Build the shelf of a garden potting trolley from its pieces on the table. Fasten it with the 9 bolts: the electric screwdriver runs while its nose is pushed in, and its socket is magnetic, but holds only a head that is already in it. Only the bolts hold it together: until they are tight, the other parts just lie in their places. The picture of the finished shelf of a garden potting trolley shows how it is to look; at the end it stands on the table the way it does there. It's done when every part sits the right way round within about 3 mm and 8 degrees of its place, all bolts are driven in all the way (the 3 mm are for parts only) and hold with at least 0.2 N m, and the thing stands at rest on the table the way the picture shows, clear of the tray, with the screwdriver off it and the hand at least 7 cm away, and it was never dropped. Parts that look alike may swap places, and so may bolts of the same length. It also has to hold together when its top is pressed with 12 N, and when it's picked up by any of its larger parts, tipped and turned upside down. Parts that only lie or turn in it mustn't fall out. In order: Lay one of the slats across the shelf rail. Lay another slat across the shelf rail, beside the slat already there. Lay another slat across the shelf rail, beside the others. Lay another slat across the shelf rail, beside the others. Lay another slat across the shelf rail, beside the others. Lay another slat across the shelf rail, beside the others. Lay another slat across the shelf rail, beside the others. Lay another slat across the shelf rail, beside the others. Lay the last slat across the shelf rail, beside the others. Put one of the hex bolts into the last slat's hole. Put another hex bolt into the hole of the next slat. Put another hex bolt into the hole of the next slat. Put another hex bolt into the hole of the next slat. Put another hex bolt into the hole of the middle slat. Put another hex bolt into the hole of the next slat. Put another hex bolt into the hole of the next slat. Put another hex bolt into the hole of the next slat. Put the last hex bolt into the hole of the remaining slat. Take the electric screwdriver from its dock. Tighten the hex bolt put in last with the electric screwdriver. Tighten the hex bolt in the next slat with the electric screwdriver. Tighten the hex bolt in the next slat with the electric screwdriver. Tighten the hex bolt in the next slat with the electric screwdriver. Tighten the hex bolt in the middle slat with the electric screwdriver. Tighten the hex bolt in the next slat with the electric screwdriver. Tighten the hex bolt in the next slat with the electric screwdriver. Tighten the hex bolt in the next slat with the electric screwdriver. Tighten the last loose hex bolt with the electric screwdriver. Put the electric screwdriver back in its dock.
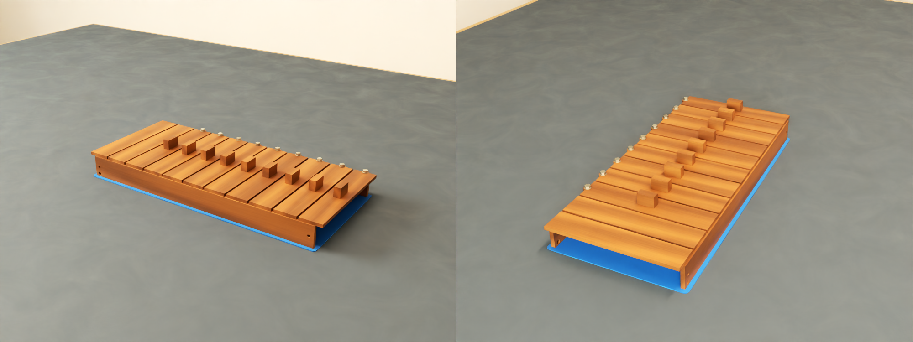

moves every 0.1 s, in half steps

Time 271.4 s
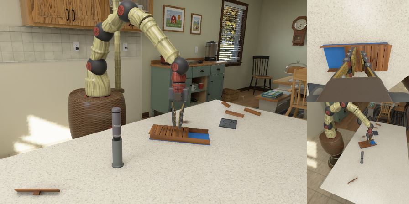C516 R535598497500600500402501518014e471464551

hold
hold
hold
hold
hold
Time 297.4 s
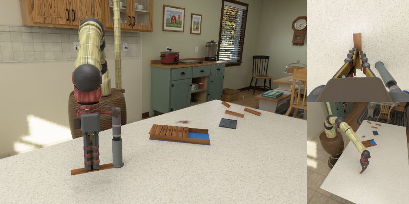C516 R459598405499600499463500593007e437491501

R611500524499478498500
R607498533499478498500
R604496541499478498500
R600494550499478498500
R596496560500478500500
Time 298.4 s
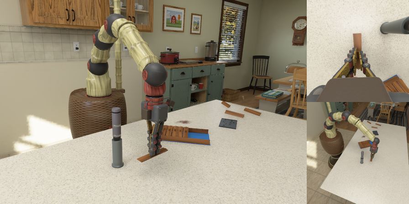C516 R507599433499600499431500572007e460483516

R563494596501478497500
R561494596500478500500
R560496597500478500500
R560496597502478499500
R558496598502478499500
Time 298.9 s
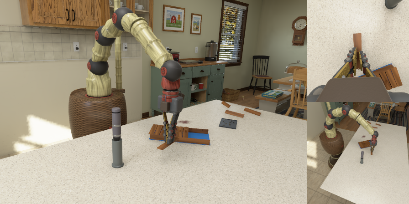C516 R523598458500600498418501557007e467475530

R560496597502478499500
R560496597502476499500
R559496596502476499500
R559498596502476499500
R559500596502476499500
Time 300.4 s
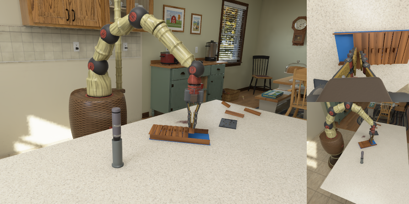C516 R555602507500600499402500517007e483471553

hold
hold
hold
hold
R498498501
hold
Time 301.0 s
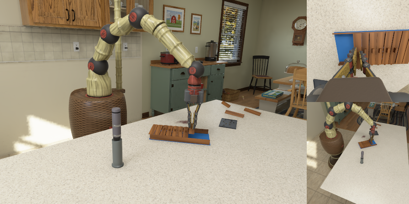C516 R555603507500600499402500517007e483471553

hold
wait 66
R497500499
R496504497
R496508497
R497506499
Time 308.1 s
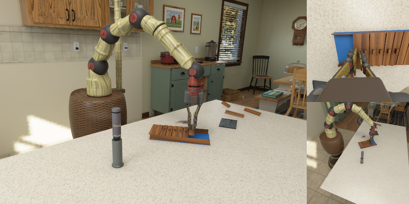C516 R555605507500600499402500517007e483472552

R498506501
R496506502
R496508500
R497506499
R497506499
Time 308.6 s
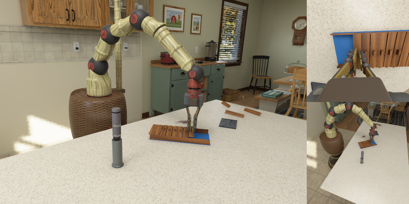C516 R555607506500600499402500517007e484474552

R497506499
R496508500
R496506502
R496502502
R496496502
hold
hold
R497496499
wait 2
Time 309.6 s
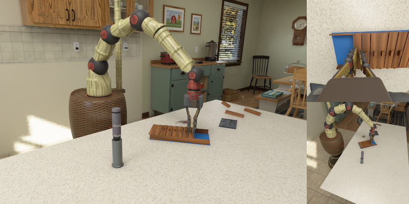C516 R555609506500600499402500517007e485474552

hold
hold
hold
hold
hold
hold
hold
hold
hold
hold
hold
hold
hold
hold
hold
hold
hold
hold
hold
hold
hold
hold
hold
hold
hold
hold
hold
hold
hold
hold
hold
hold
hold
hold
hold
hold
hold
hold
hold
hold
R496496502
hold
R497496504
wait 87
R497496499500502500507
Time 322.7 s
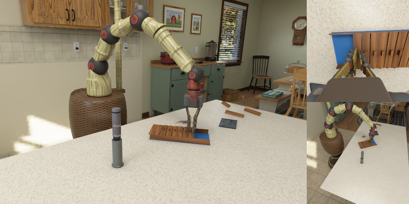C516 R555608507500600499402500517007e484474552

hold
hold
hold
hold
R498486501
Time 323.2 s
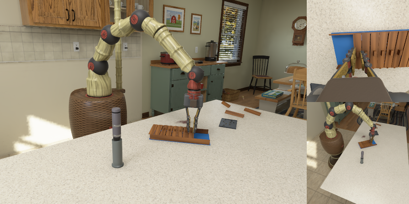C516 R555608507500600499402500518014e485474552

R498472501
R498460501
R496456500
R497460499
R497468499
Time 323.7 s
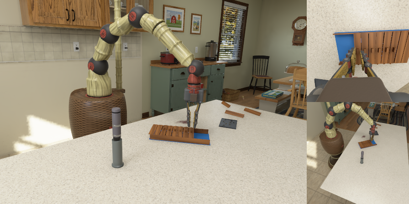C516 R555600507500600499402501518014e482470553

R498480501
hold
hold
hold
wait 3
B500502500
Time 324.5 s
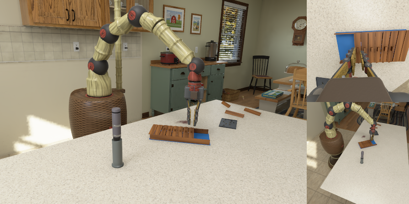C516 R555598507500600499402500518014e481469554

B500509500
B500518500
B500527500
B500536500
B500545500
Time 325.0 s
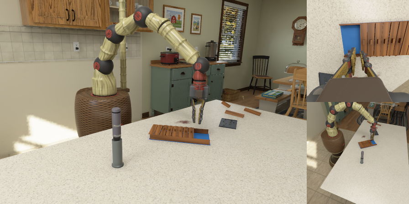C516 R562598513500600499402500518014e489469561

B500552500
B500558500
B500563501
B500567501
B500569500
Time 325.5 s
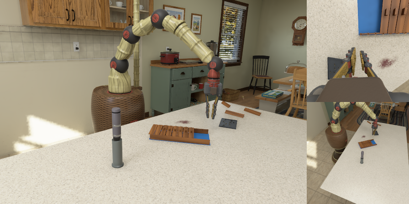C516 R588598536500600499402500518014e512469580

B500571500
B500571500
B500569501
B500566501
B500563500
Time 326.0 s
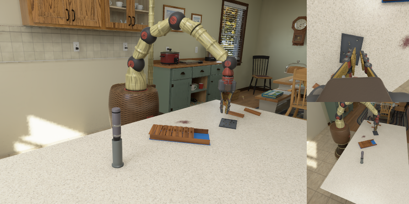C516 R614598559500600499402500518014e538469603

B500558500
B500551500
B500544500
B500536500
B500527500
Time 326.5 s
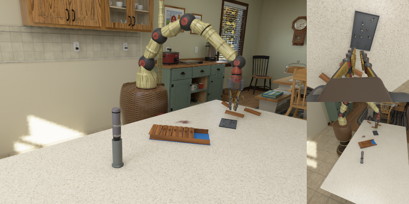C516 R631598574500600499402500518014e556469620

B500517500
B500508500
hold
hold
hold
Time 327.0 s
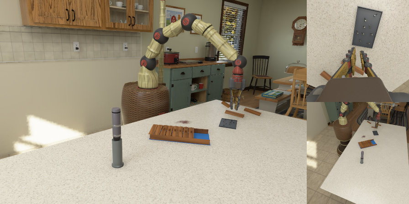C516 R633598576500600499402500518014e560469623

hold
hold
hold
hold
hold
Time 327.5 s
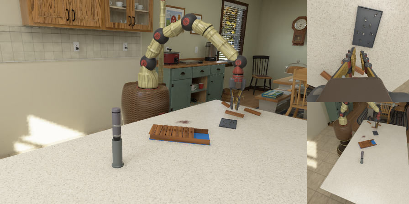C516 R633598576500600499402500518014e560469623

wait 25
R497496504
R500496516500498500500
R502496529500488500500
R502496529500466500500
R500496521500448500500
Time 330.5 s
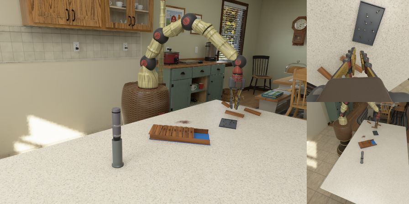C516 R634598580500600499400500508014e560468625

R498496517500440500500
R500496516500438500514
R501496518500438500500
R501496518500438500500
R500496516500440500500
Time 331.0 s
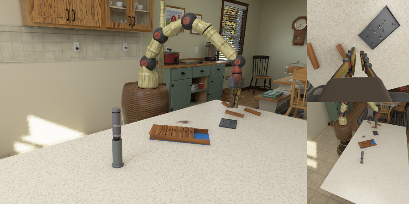C516 R635598584500600499411500455014e560467627

R500496516502440499500
R498496517502438499500
R499498519500438500500
R499496519500438500500
R501496518500438500500
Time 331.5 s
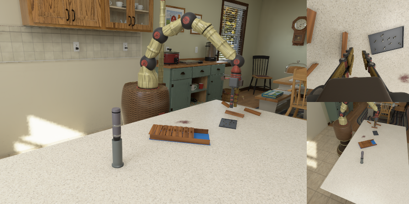C516 R635598589501600499447500415028e560466630

R500496516500438500500
R500498516500440500500
R500496516500440500500
R500496516500438500500
R501496518500438500500
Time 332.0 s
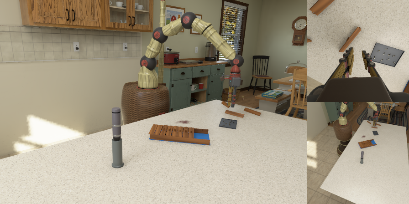C516 R636598593500600499498499400028e560466632

R501498518500438500500
R500498516500438500500
R499498514502440499500
R500498516502440499500
R500498516500438500500
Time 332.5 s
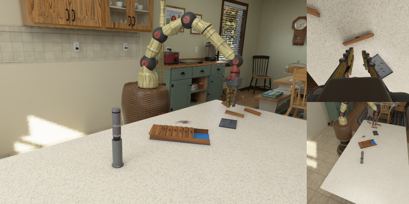C516 R636599597501600500550500413028e560465633

R499500519500438500500
R499500519500438500500
R500502516500438500500
R500502513500438500500
R499504514502440499500
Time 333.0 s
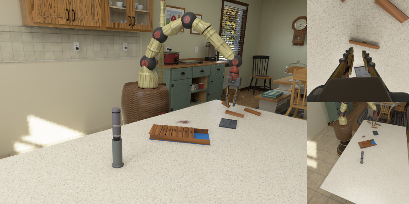C516 R637600601500600500585500448028e561465635

R500504516502440499500
R500506516499438498500
R499506514499438498500
R498508513500438500500
R499508510500440500500
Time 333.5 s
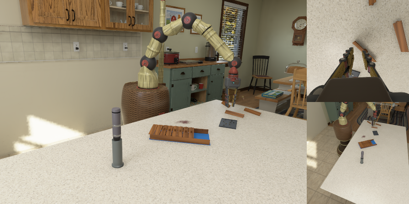C516 R638602605501600500600499500028e562466637

R499512510500440500500
R498512508500438500500
R498512505500438500500
R499512503502442499500
R499510503502452499500
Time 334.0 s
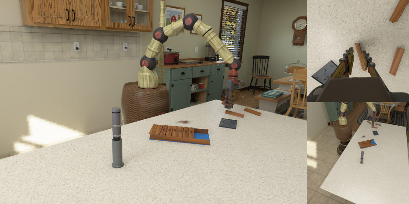C516 R638606607500600500586500551028e564468637

R498506501500466500500
R498502501499482498500
R496502500
R496500500
R497500499
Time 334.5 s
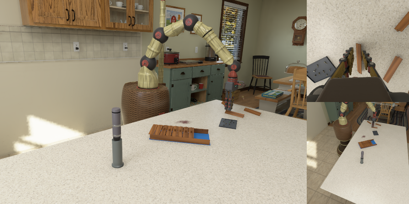C516 R638608607500600500573500568028e564469636

hold
R498498501
hold
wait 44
R498500501
R502512504
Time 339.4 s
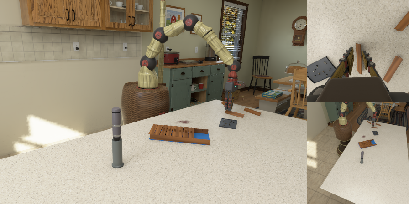C516 R638609607500600500573500568028e564469636

R506522506500498500500
R503526505
R501520502
R498510501500500500500
hold
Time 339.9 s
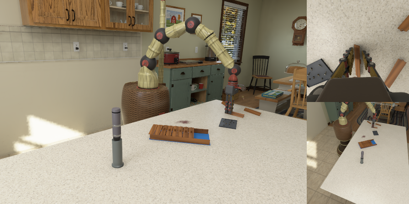C516 R639614608500600500573500569028e567473636

hold
R496496500500500500472
hold
hold
R498496501
hold
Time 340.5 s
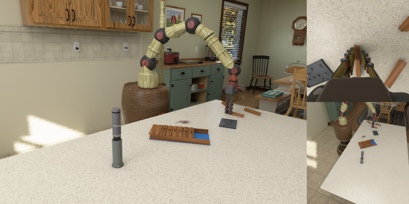C516 R639615608500600500573500569018e568473636

hold
hold
hold
hold
hold
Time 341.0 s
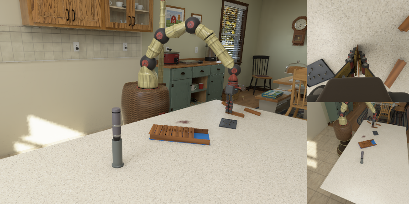C516 R639614608500600500573500569003e568473636

R498498501500500500514
R498498501500500500503
R497498499500500500505
R494498497
R490498494500500500509
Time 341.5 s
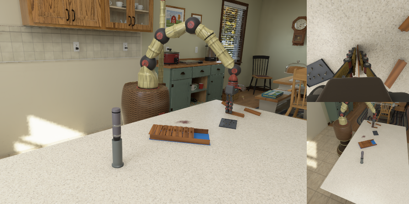C516 R639614608499600500573501569011e568473636

R489496492
R489498492499500498512
R490500494
R493502495500500500507
R495502496
